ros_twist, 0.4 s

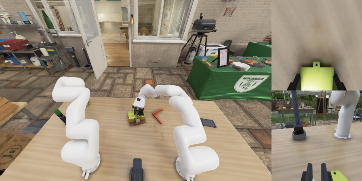R 408 21 127, -94 26 -20, 27 96 0, 14. L 583 618 29, -1 0 -100, 89 -45 -1, 50. Camera -76 4 816, 75 4 -66, 5 -100 0

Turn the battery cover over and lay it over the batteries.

right_twist: {linear: {x: 0.000, y: 0.000, z: 0.000}, angular: {x: 0.00, y: 0.00, z: 0.00}}
right_gripper: {position: 0.014}
left_twist: {linear: {x: 0.000, y: -0.010, z: 0.045}, angular: {x: -0.05, y: 0.00, z: 0.00}}
left_gripper: {position: 0.042}
